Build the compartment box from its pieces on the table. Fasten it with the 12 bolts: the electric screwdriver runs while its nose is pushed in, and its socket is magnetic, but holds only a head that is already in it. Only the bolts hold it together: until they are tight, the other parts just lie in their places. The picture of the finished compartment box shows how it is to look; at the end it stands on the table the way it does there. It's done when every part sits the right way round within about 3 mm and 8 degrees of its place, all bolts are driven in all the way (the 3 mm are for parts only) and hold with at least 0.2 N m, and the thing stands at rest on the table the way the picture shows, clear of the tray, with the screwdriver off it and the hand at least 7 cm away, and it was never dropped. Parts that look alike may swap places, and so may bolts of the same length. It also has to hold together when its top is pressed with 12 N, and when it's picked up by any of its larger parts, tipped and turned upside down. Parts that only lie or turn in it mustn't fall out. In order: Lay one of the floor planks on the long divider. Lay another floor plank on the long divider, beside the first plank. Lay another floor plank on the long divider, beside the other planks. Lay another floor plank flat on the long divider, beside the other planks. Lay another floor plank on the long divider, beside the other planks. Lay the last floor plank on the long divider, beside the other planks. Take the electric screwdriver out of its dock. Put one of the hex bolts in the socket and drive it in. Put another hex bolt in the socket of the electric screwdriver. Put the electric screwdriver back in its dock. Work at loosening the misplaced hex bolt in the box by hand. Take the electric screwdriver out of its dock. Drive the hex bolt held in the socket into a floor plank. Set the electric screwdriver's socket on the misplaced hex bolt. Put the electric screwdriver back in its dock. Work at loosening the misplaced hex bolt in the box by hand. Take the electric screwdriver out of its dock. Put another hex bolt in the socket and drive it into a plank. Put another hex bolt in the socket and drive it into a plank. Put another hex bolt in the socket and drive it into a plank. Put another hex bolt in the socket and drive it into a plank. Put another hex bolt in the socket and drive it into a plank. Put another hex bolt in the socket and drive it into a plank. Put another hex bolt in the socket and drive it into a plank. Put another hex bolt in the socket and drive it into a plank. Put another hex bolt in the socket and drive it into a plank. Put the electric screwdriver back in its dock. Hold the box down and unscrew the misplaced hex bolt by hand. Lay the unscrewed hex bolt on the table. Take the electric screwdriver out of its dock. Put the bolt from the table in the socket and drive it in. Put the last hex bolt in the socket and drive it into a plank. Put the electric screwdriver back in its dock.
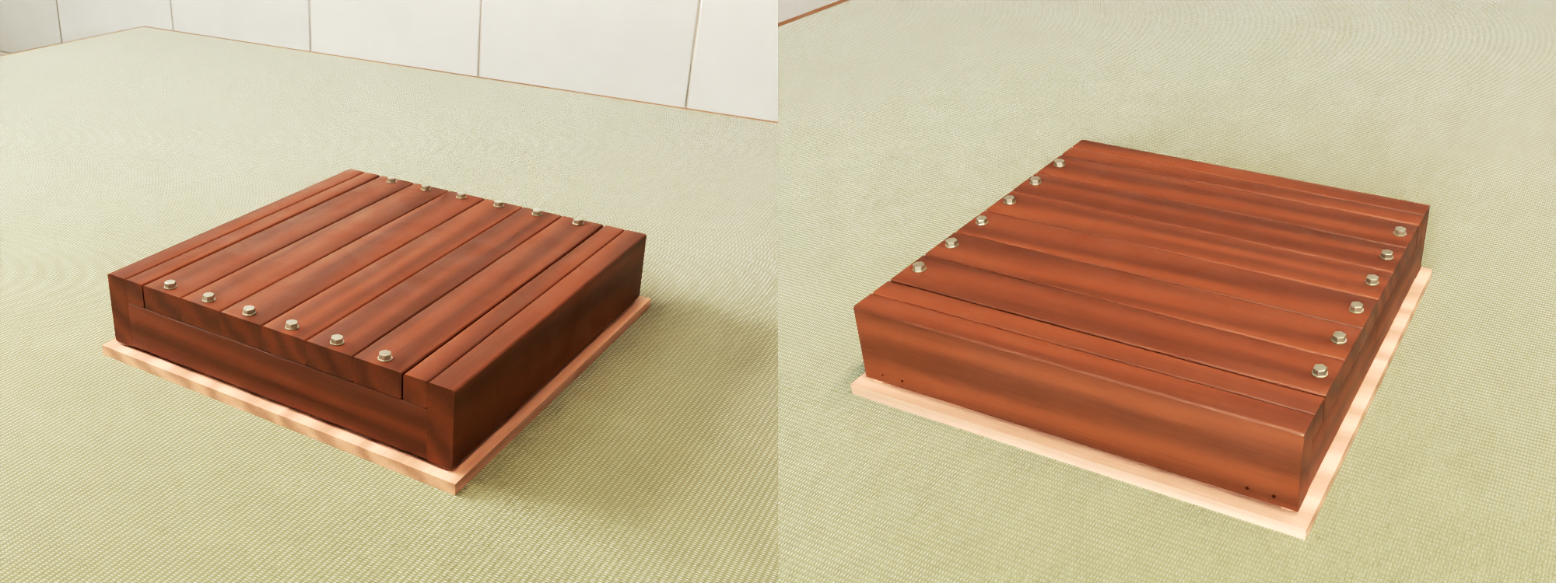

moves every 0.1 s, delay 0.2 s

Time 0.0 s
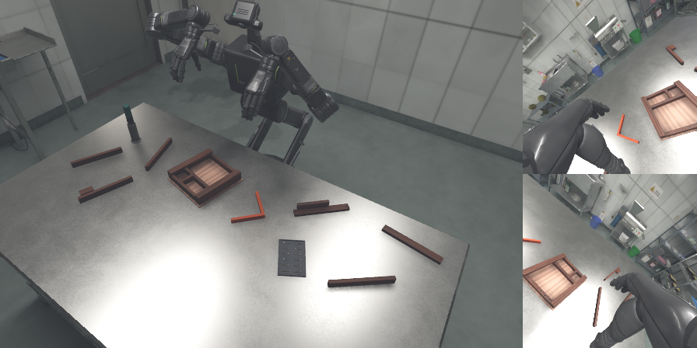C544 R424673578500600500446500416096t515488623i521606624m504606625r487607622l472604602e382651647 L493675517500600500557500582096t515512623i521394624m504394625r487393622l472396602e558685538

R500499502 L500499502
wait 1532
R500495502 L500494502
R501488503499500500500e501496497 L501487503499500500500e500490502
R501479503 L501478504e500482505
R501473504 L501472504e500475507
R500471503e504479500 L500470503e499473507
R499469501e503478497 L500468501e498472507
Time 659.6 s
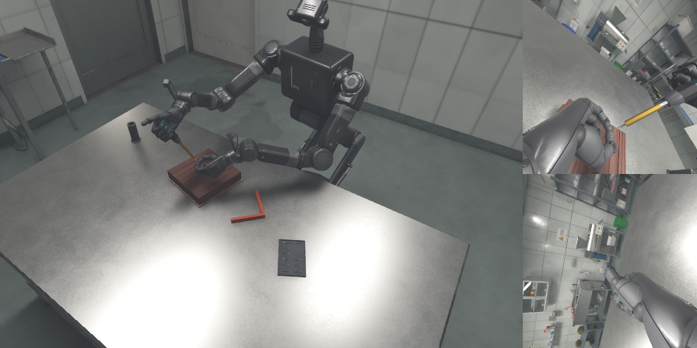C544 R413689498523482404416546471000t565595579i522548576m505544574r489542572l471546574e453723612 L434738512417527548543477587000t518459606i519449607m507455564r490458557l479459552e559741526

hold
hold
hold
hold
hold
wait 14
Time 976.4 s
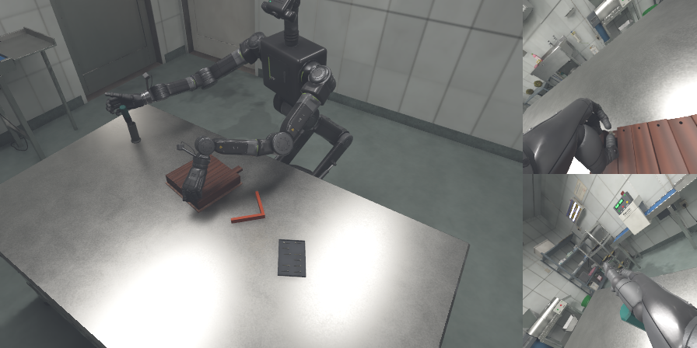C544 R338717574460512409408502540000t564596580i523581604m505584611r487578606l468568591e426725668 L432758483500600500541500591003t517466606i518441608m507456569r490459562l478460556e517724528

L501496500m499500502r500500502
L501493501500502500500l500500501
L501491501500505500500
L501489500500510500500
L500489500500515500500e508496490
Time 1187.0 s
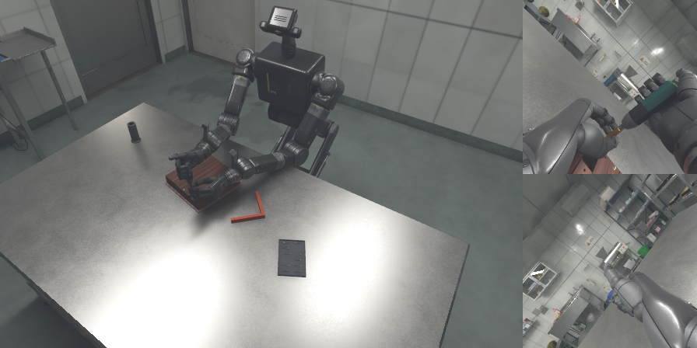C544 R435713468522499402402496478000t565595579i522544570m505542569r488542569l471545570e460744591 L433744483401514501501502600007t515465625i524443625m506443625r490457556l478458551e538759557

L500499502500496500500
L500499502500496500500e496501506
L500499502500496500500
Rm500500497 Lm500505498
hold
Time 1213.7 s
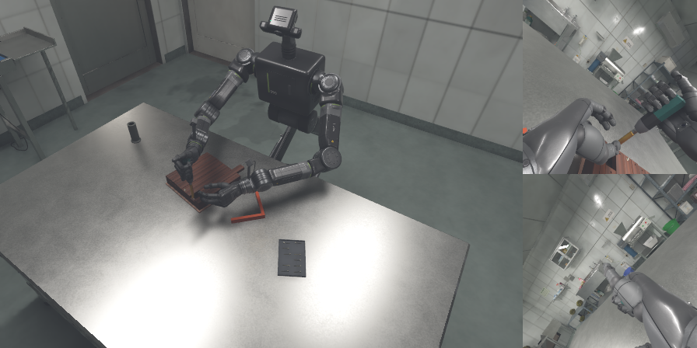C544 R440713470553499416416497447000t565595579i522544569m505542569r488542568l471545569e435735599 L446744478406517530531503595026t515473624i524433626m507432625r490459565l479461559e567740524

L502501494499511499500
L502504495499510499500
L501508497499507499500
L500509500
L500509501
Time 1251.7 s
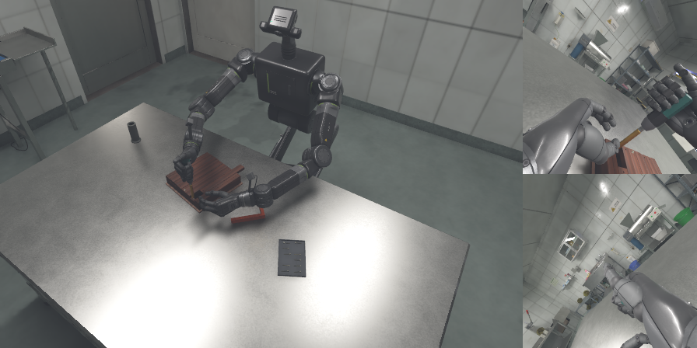C544 R441713470563499422422497437000t565595579i522544569m505541568r488541568l471544569e429728600 L446746474416517552553502585022t515471624i524434625m507434625r490460566l479461559e556737524

L488497508
L488500509
L488501510
L489501509
L490501508
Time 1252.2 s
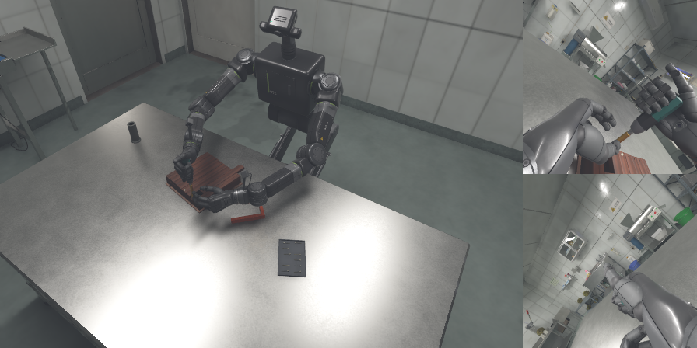C544 R441713470563499422422497437000t565595579i522544569m505541568r488541568l471544569e429728600 L440743477418514555556502583024t515473624i524433626m507434625r490459566l479461560e550736525

L492500507
L494500506
L495499505
L495499505
L496499504
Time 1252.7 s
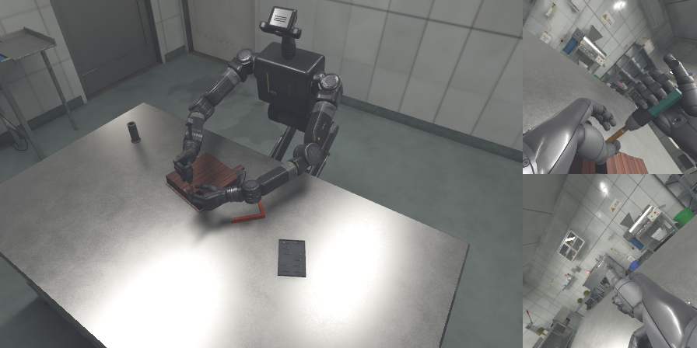C544 R441713470563499422422497437000t565595579i522544569m505541568r488541568l471544569e429728600 L435744480418514555556502583024t515473624i524433626m507434625r490459566l479461560e547736526

L498499503
hold
hold
hold
hold
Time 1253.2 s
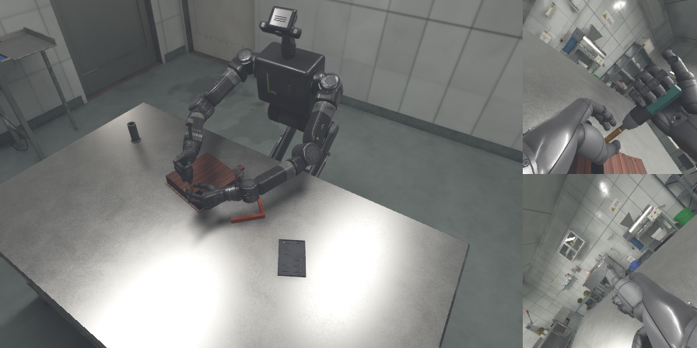C544 R441713470563499422422497437000t565595579i522544569m505541568r488541568l471544569e429728600 L434744481418514555556502583024t515473624i524433626m507434625r490459566l479461560e546736527

hold
Lt500497500i500504500m500504500
Lt500495499i500503499m500503499r500500499
Lt501491498i499506498m500505498r500500497l500500498
Lt501487497i499507498m499506498l501500497
Lt501489497r500500497
Lt501492497r500500497l501499497
Lt499505502i501495502m501496502r500500502l500500502
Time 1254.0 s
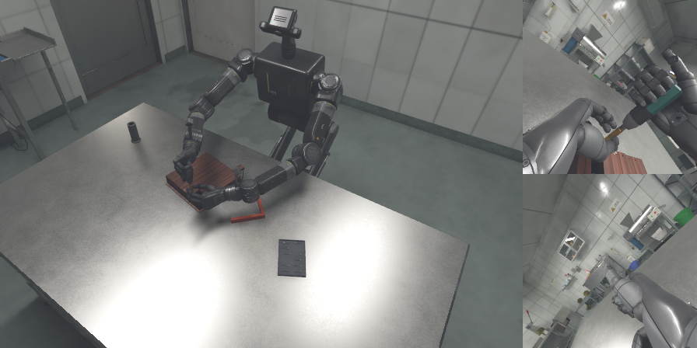C544 R441713470563499422422497437000t565595579i522544569m505541568r488541568l471544569e429728600 L434744481418514555556502583013t516466623i523439624m506438624r490459564l479461558e546736527

Lt499507502i501494502m501495502r500500502
Lt499507502
Lt500502500i500499500r500500502
L500499501t500499500l500500501
hold
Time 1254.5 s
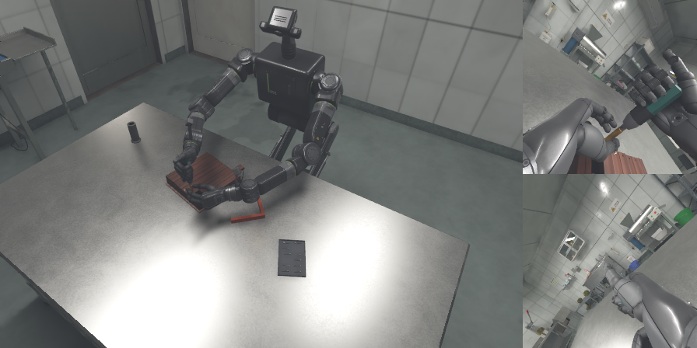C544 R441713470563499422422497437000t565595579i522544569m505541568r488541568l471544569e429728600 L434744481418514555556502583018t515470625i524436626m507437625r490460564l479461559e546736527

hold
hold
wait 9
Lt500496500i500503500m500503500
Lt500494500i500505500m500505500
Lt500494500i500506500m500505500
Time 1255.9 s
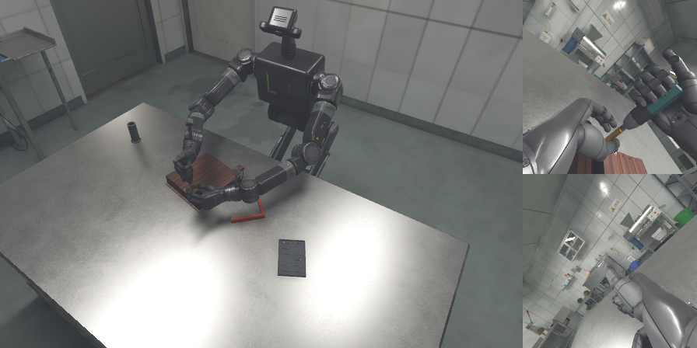C544 R441713470563499422422497437000t565595579i522544569m505541568r488541568l471544569e429728600 L433745481418514555556502583017t515469625i524437626m507437625r490460566l479461560e546736527

Lt500500499i500506500m500505500
Li500506500m500505500
Li500501499m500506499
Lt501493499i499502499m500501499
Lt501488498i499504498m499502498r500500498l500500498
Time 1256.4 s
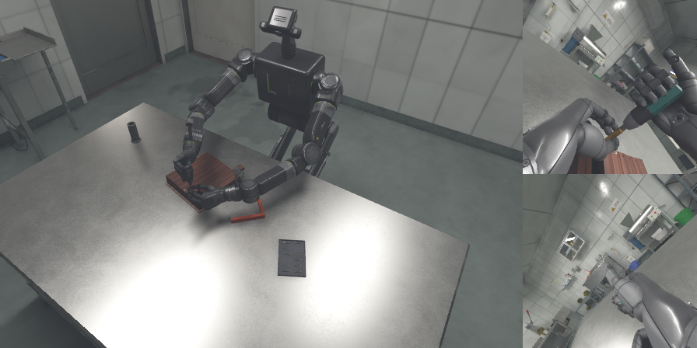C544 R441713470563499422422497437000t565595579i522544569m505541568r488541568l471544569e429728600 L433745481418514555556502583009t515468624i524444626m507444626r490460566l479461560e546736527

Lt501486496i499505498m499503497r500500497
Lt501488496l501500497
Li499506498m500504498r500500497
L500498501t501489497r500500497l501499497
hold
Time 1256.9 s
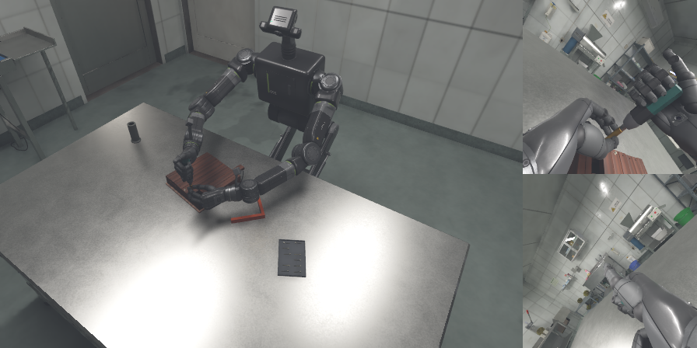C544 R441713470563499422422497437000t565595579i522544569m505541568r488541568l471544569e429728600 L434745481418514555556502583007t515465624i524444625m506444625r490460563l479461557e546736527

L500498501499500501500r500500497l500500498
Ll500500498
Li499505498r499499497l500500498
Ll500499498
hold
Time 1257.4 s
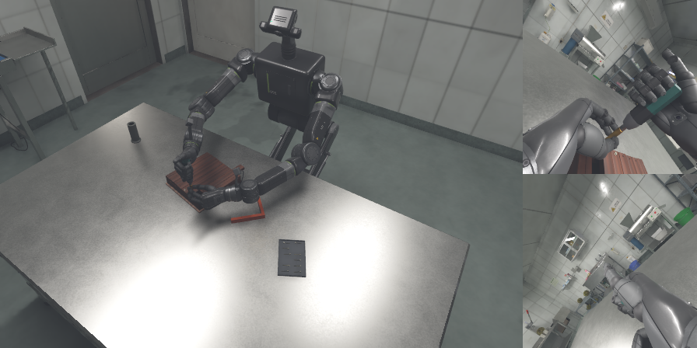C544 R441713470563499422422497437000t565595579i522544569m505541568r488541568l471544569e429728600 L433745481418514555556503583007t514466625i524444625m506445624r491460559l479460554e545736527

Lr500499498l500499499
L500498502500498500500
L501498502500497500500r500499499l500499499
L501498503500496500500r500498499
L500499503500496500500
L500499502500496500500
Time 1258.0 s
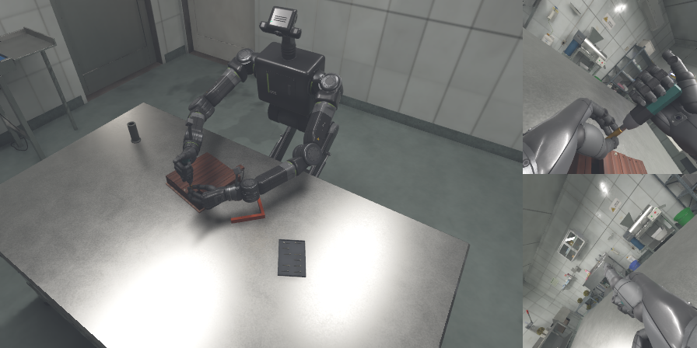C544 R441713470563499422422497437000t565595579i522544569m505541568r488541568l471544569e429728600 L434744481416514553554503584007t514466625i524444625m506445625r490458556l478458551e547737527

L500499502500497500500
L500499502500497500500
L500499503500496500500
L500499503500496500500m500503499e506499498
L500499502500496500500t502489497
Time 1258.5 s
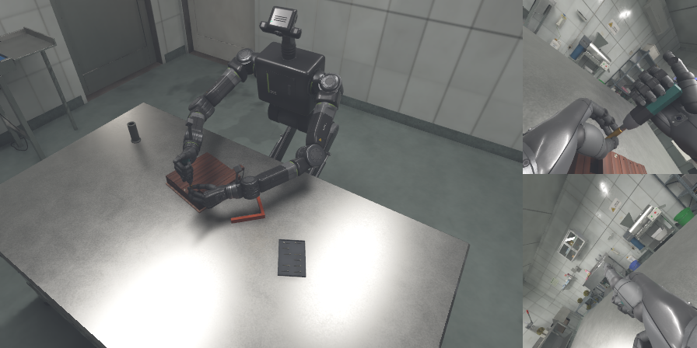C544 R441713470563499422422497437000t565595579i522544569m505541568r488541568l471544569e429728600 L434744481413514547548502588007t514466625i524444625m506444625r490457556l478458551e550739527

L500499502500497500500i498506498
L500499502500497500500
L500499502499496500500
L500498502499496500500i499506498
L500499502500496500500
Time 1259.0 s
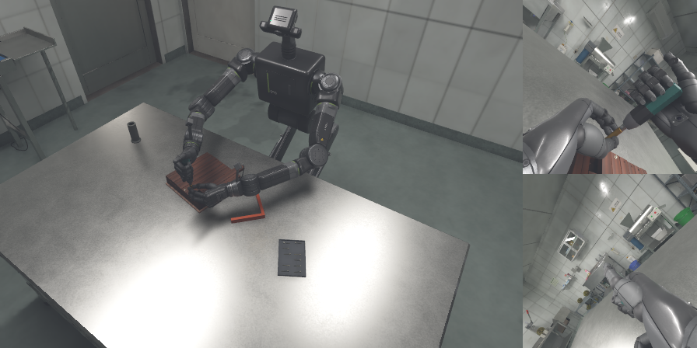C544 R441713470563499422422497437000t565595579i522544569m505541568r488541568l471544569e429728600 L434745481410514541542502591007t515465625i523444625m507444625r490457556l478458551e553739526

L500499502500497500500
hold
hold
hold
hold
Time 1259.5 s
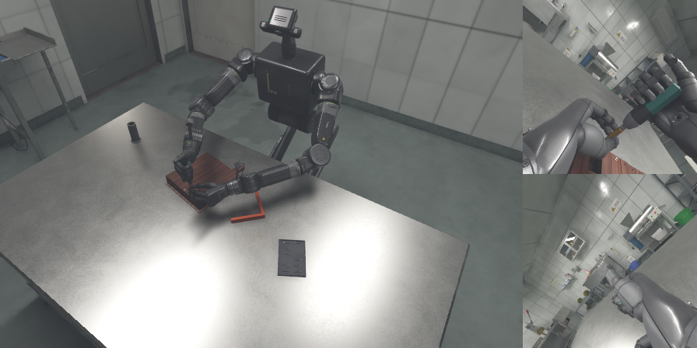C544 R441713470563499422422497437000t565595579i522544569m505541568r488541568l471544569e429728600 L434745482408514537538503593007t515465625i524444626m507444625r490457556l478458551e556737524

hold
L500498501500499500500
L500498501500497500500
L499498502500496500500
L499498502500496500500
L498497504500497500500
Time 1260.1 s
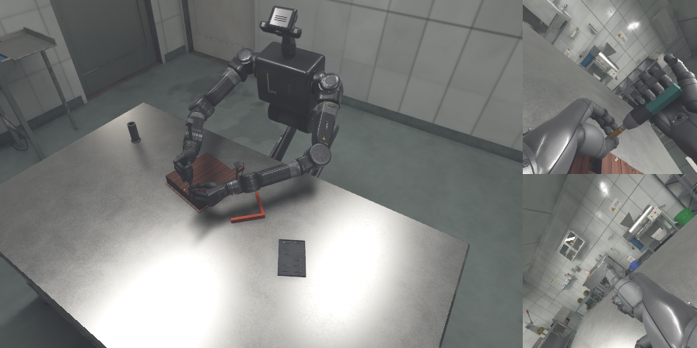C544 R441713470563499422422497437000t565595579i522544569m505541568r488541568l471544569e429728600 L434745482408514535536503593007t515465625i523444625m507444625r490457556l478458551e556736523

L499497503500497500500e499467485
L500498502500496500500
L501498502500496500500
L501498502500496500500
L501498502500496500500
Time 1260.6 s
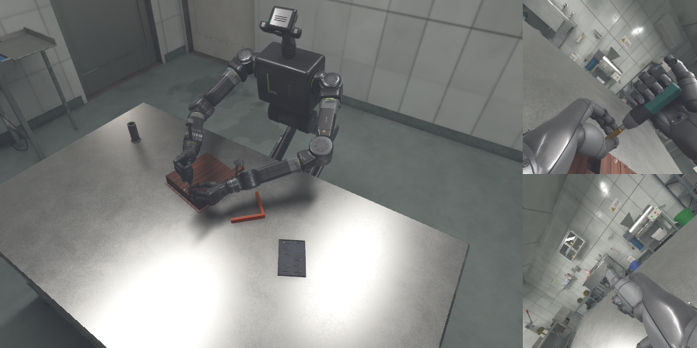C544 R441713470563499422422497437000t565595579i522544569m505541568r488541568l471544569e429728600 L434745482405514529530503595007t515465625i523444625m507444625r490457556l478458551e558722516

L500498502500496500500
L500498502500497500500
L500498502500497500500
L500498502500496500500m499504498
L500498502500496500500
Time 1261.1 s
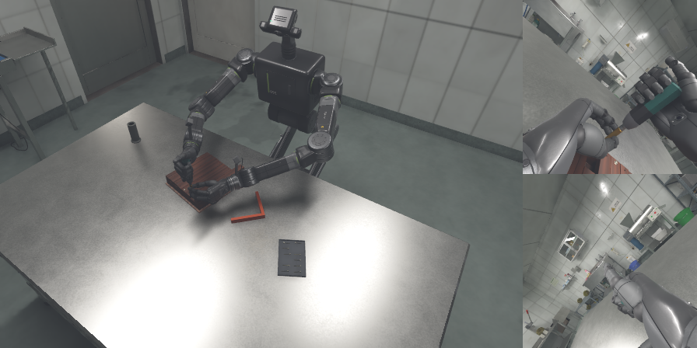C544 R441713470563499422422497437000t565595579i522544569m505541568r488541568l471544569e429728600 L434744482404514523524502597007t515465625i524444626m507444625r490457556l478458551e557716514

L500498502499496500500
hold
L500498501500499500500
hold
hold
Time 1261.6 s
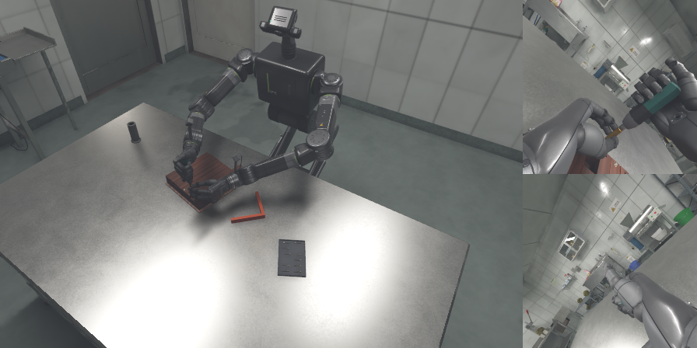C544 R441713470563499422422497437000t565595579i522544569m505541568r488541568l471544569e429728600 L434744482402514517518503598007t514465625i523444626m506444625r490457556l478458551e556713514

Lt501489497
hold
L500498502500499500500
L501498502500497500500
L501499502500496500500
L500499501499496500500
L500499501500496500500
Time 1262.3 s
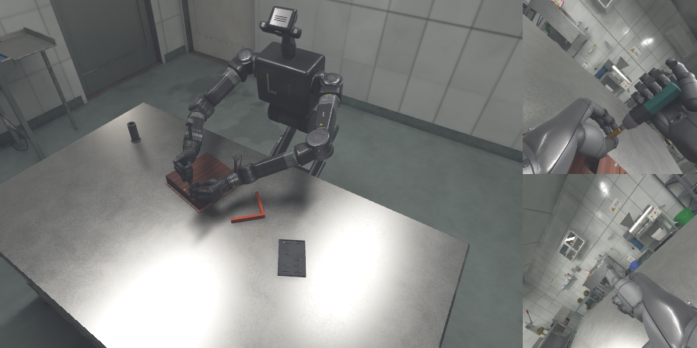C544 R441713470563499422422497437000t565595579i522544569m505541568r488541568l471544569e429728600 L434744482402514515516502599007t514465625i523444626m506443625r490457556l478458551e556713514

L501499502500496500500
L500499502500497500500
L500499501500497500500e495496501
L500499502500496500500
L500499502500496500500
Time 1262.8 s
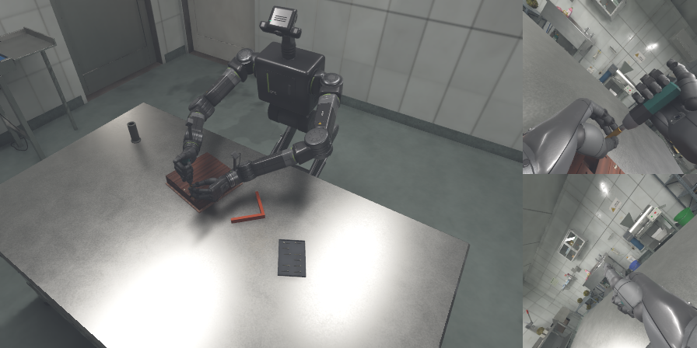C544 R441713470563499422422497437000t565595579i522544569m505541568r488541568l471544569e429728600 L434744482401514509509503600007t514465625i523444626m506443625r490457556l478458551e554712514

L501499502500496500500
R501500501 L501499501500497500500
L500499501499497500500
Rt495503501r500500494 L500499502500496500500m500504498
Rt498502500 L499499503500496500500
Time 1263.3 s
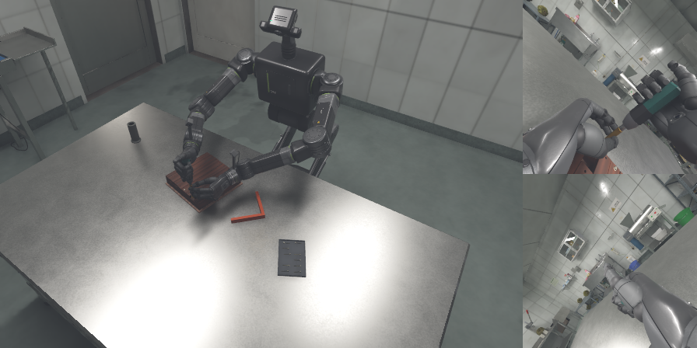C544 R441713470563499422422497438000t569593579i522544572m505542571r488541571l471545571e429728600 L434744482401514502502502600005t514464624i523444625m506444625r490457556l478458551e553710514

L499498502500497500500
Ri501500497 L499499502500498500500m500502500
hold
Lt501494498i500503499m500501500
Ri500500497 Lt501495498r500501502l500500501
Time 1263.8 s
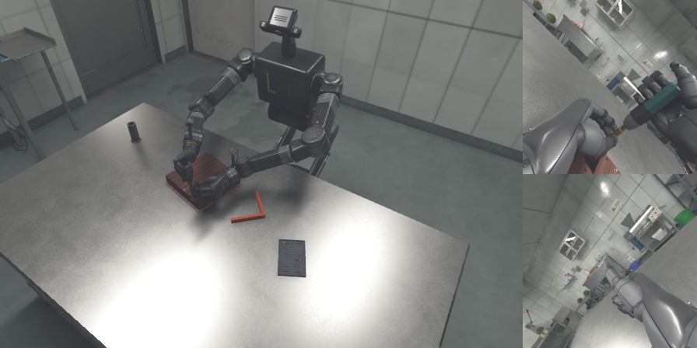C544 R441713470563499422422496437000t567594580i522544569m505541568r488541568l471545569e429728600 L435744482401514496497502600001t514462624i523446625m506446624r490456555l479458551e551710514

Ll500501502
Lr500501502
L499498502500498500500r500501502
L498498502500497500500l500500501
L498498502499496500500t501495499
L498498502500496500500
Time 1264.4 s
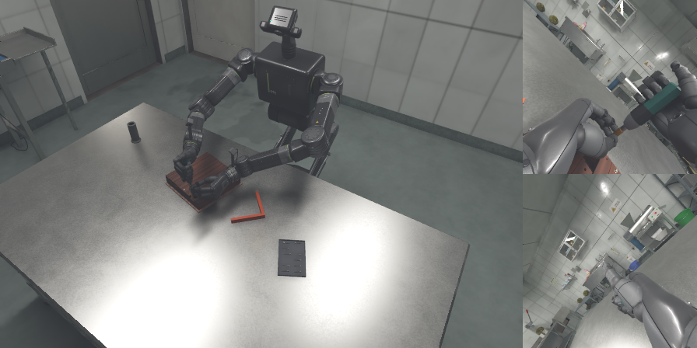C544 R441713470563499422422496437000t567594579i522543569m505541568r488541567l471545569e429728600 L435744483401514494494502600001t515462623i524446625m506446624r490458558l478459553e551710515

L498498502500497500500
L498498502500497500500
Rt492504500 L495498502500497501500t501496499
L496499502500496501500
Rt498501501 L497499502499496500500e495510504
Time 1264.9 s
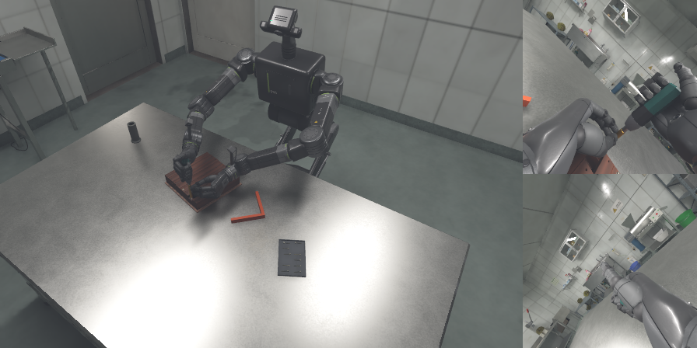C544 R441713470563499422423495437000t568594579i522543570m505542569r488541568l471545569e428727600 L435744483402515488488502599000t515459623i523448624m506447624r490458559l478459553e550711515

R502499500500501498500t500500501 L497498502499496500500e497514504
L497499501500497500500
R503499501t494503500 L496499501500497500500e495510505
Rt497501500 L498499501500496500500
Rt498501500 L498499500500496500500e495511505
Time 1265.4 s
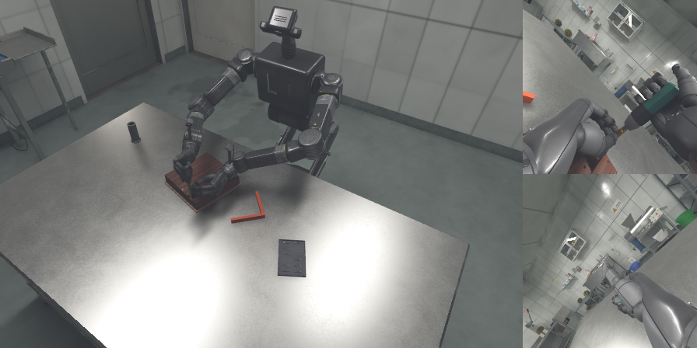C544 R441713470563499422422495437000t567594580i522543569m505541568r488541567l471545569e428727600 L434744483403514482482503598000t515459623i523448624m506447624r490458559l478459553e548715516

L497499500500496500500
Rl500500499 L498499500
hold
hold
hold
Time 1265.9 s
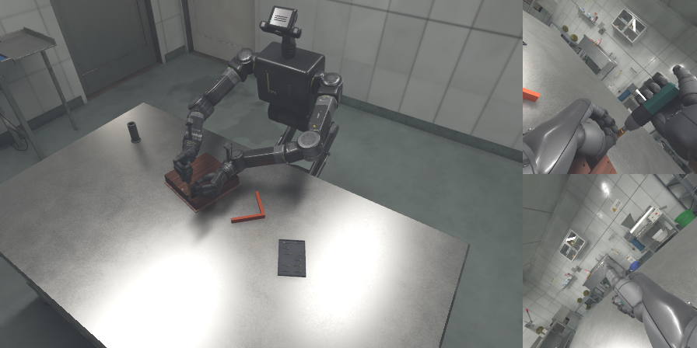C544 R441713471563500422422495437000t566595580i522543569m505541568r488541567l471545568e428727600 L434744483404514476476502597000t515459623i523448624m506447624r490458559l478459553e547718518

hold
hold
Rl500500496 L499498500500498500500e497505503
L499498500500497500500
L498499500500497500500
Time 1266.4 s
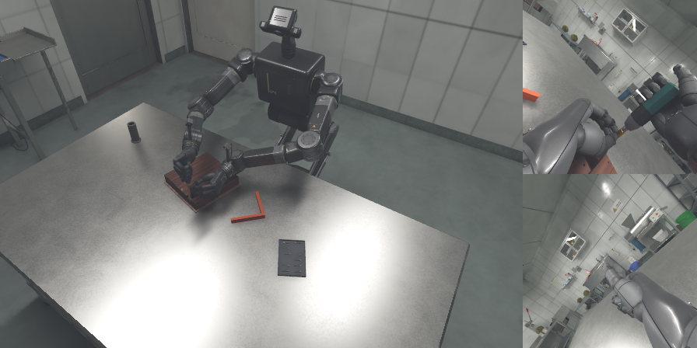C544 R441713471563500422422495437000t566594580i522543569m505541569r488541568l471545568e428727600 L434744483404514476476502597000t515459623i523449624m506447624r490458559l478459553e547718518

L499499500499496500500
L499499500499496500500e494507505
L499499500500496500500
L499499500500496500500
Rr500500496 L498499500500496500500e493509506
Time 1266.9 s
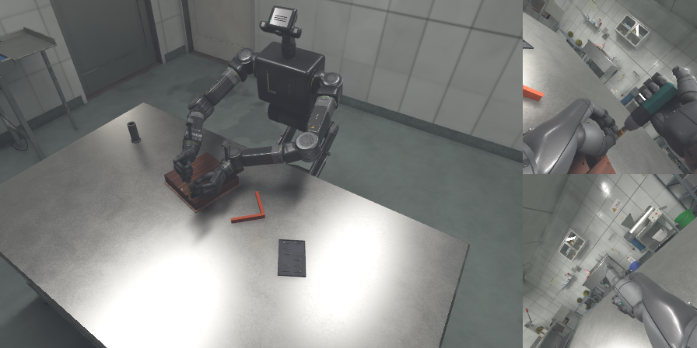C544 R441713471563500422422495437000t565595580i522543569m505541568r488541567l471545567e428727600 L434744484406514470471503596000t515459623i523449624m506447624r490458559l478459553e546721519

L499499500500496500500
Rr500500498l500500499 L500499499500496500500e495510507
L499499499500496500500
L500499500500495501500e494510507
Rr500500498 L499499500500495501500
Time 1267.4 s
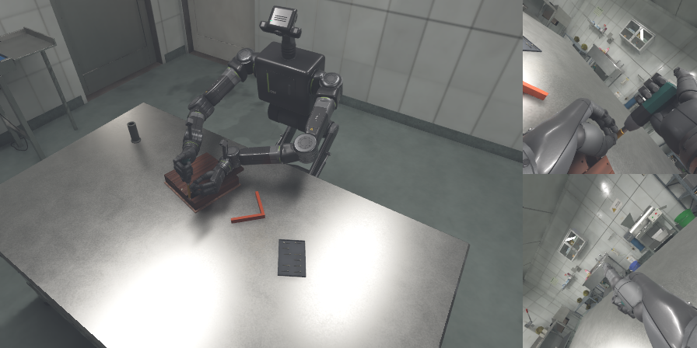C544 R441713470563500422422496437000t566595580i522543569m505541567r488541566l471545567e428727600 L434744484408515464464503593000t515459623i523449624m506447624r490458559l478459553e544724521

R501499500501501501500t496502500l500500498 L500499500500500500500m500501500
R501499500501501500500t497502500i500500497 L500499500
hold
hold
Rr500500498
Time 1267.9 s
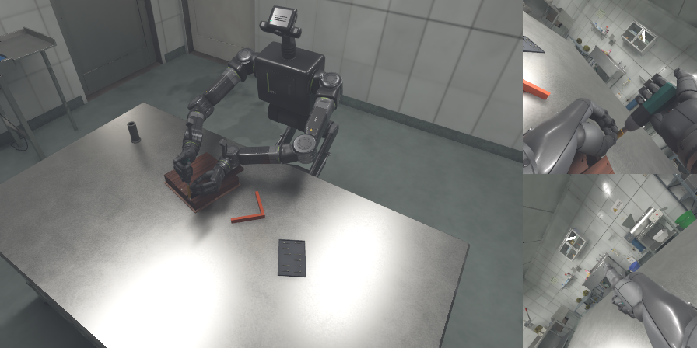C544 R441713470563501422422495437000t565595580i522543568m505541567r488540566l471544567e428727600 L434744484408515463463502593000t515458623i523449624m506448624r490458559l478459553e544726522

Rm501500497
hold
hold
hold
hold
Rr500500498
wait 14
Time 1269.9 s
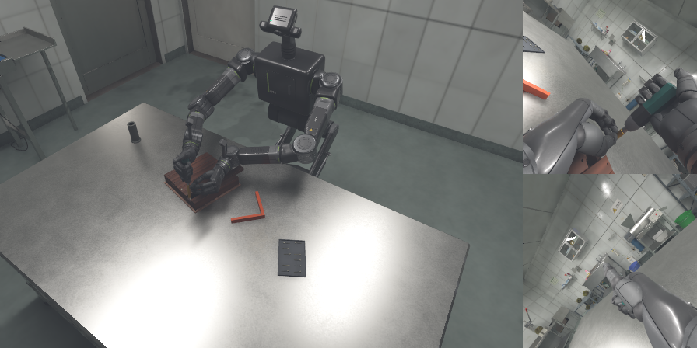C544 R441713470563500422422495437000t566595580i522543568m505541567r488540566l471544567e428727600 L434744484408515463463502593000t515458623i523449624m506448624r490458559l478459553e544726522

hold
hold
hold
hold
hold
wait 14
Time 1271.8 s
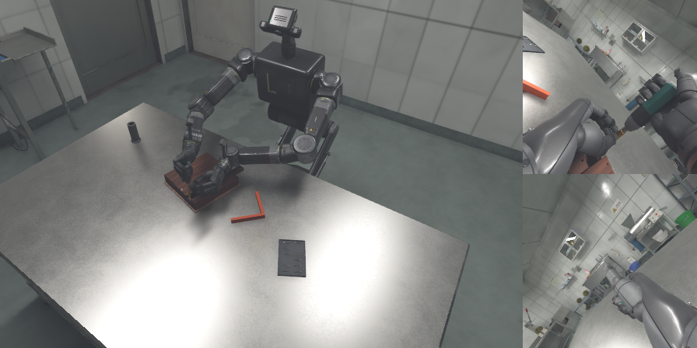C544 R441713470563500422422495437000t566595580i522543568m505541567r488540566l471544567e428727600 L434744484408515463463502593000t515458623i523449624m506448624r490458559l478459553e544726522

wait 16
Rm500501497
hold
hold
hold
hold
hold
hold
L501499501
L502498501e501504502
L504498502
L506498502e505508501
L508496503t500499500i500499500m500499500
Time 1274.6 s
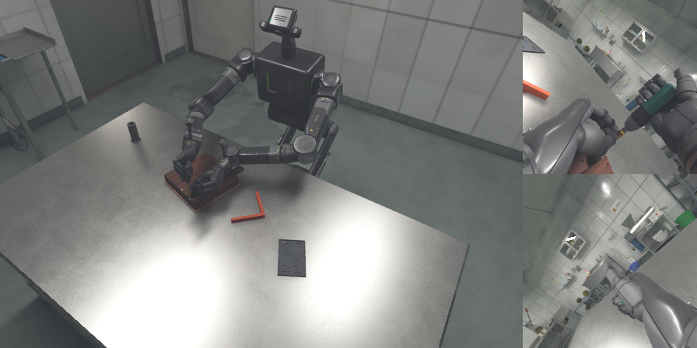C544 R441713470563500422422495437000t565595580i522543568m505541567r488540566l471544567e428727600 L435744484408515463463502593000t516458623i523449624m506448624r490458559l478459553e544726523

L510496504t500506501i501494501m500494501r500501503l501501503e509509500
L511494505t499513501i501489501m500488501r500501506l500501504e511510501
L513494505t499514501i500487501m500488501l500501505e512513502
L513492506t500509501r500500504e513512502
L513493506l500501502
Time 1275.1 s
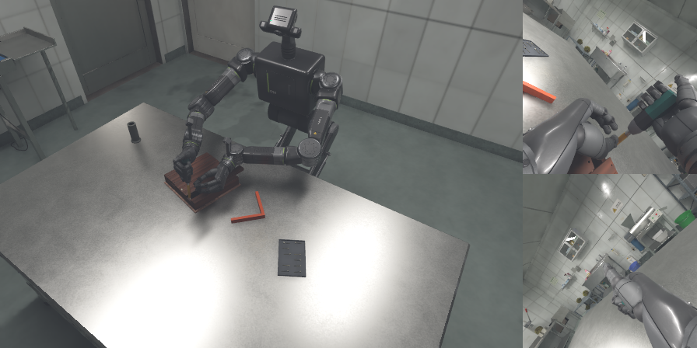C544 R441713470563500422422495437000t565595580i522543568m505541567r488540566l471544567e428727600 L439742486408515463463502593012t515466624i524440625m506439625r490459563l479460557e548730523

L511494506e510508501
L509495504
L505497502e504507503
L502497501
hold
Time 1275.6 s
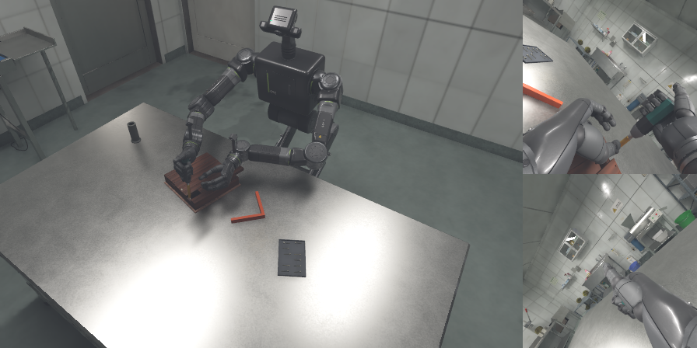C544 R441713470563500422422495437000t565595580i522543568m505541567r488540566l471544567e428727600 L445740488408515463462502593024t515473624i523434625m506434625r490459566l479461560e554735523

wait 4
R500496501
R500489502
R501481502
R501473501
R501477501
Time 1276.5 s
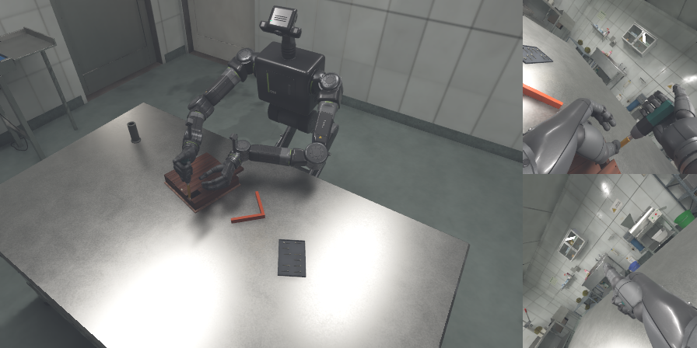C544 R441712470563500422422496438000t565595580i522543568m505541567r488540566l471544567e428727600 L445740488408515463463502593024t515473624i523434625m506434625r490459566l479461560e555736524

R501484501
R501491501
hold
hold
hold
